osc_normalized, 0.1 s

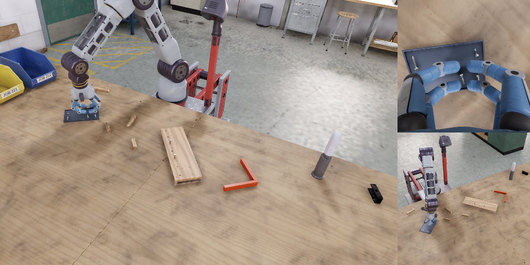R 746 -196 26, -20 -8 -98, -59 80 5, 9, tips 18 -13 131, 18 13 131, -18 12 131, -18 -12 131. Base. Camera 1561 660 764, -75 -29 -59, -42 90 9

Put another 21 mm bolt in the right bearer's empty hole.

[0.002, -0.009, -0.028, 0.000, 0.000, 0.041, 0.85, 0.000, 0.000, 0.000, 0.000, 0.000, 0.000, 0.000, 0.000, 0.000, 0.000, 0.000, 0.000, 0.000, 0.000, 0.000]
